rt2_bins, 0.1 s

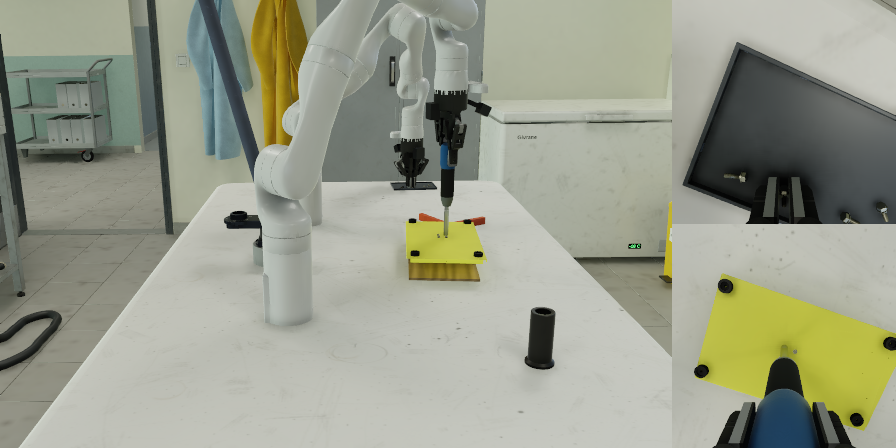R 409 12 1012, 0 1 -100, 24 -97 -1, 37. L 396 739 789, 0 0 -100, 88 47 0, 6. Camera 166 -1569 1303, -1 96 -28, 100 1 -1

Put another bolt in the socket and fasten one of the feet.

0 128 128 128 128 128 128 255 128 130 128 128 128 128 244
